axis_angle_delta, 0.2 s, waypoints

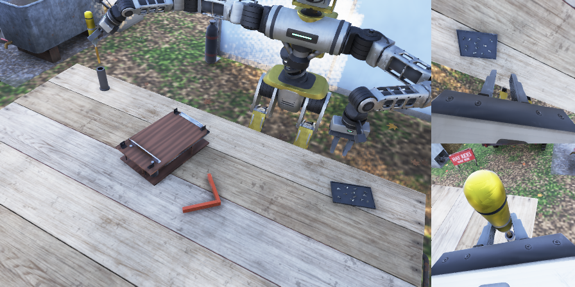R 325 -831 269, 32 -70 -64, -91 -42 0, 34. L 401 260 182, 1 0 -100, 17 -99 0, 29. Base. Camera 1273 182 921, -66 -28 -70, -44 90 6

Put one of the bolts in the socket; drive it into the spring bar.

right position: -0.1 0.0 0.1; rotation: 0.40 0.37 0.84 0.2; gripper: 2.4
left position: 0.0 0.0 0.0; rotation: 0.49 -0.25 -0.83 0.2
base: 0.0 0.0 0.0
